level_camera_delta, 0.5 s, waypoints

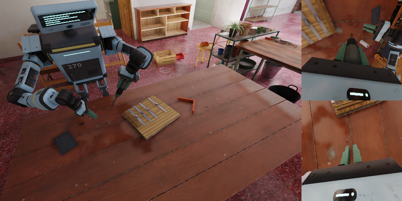R -369 661 616, 55 83 9, 46 -21 -86, 10. L -186 500 699, -53 85 -9, -83 -53 -17, 34. Base. Camera 766, -2 66 75, 100 3 0

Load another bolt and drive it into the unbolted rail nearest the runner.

R440514429468445522500 L530512544511486465466 B500500500
